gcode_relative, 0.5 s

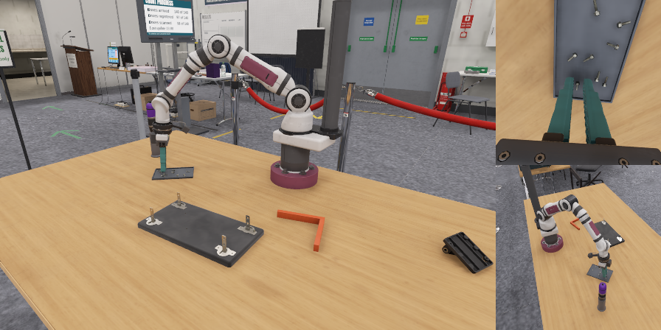R 258 -415 785, 6 -6 -100, 69 72 0, 13. Camera 907 504 1232, -73 -57 -38, -62 79 0

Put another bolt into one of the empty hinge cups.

G91 G1 X-2.2 Y0.1 Z-7.4
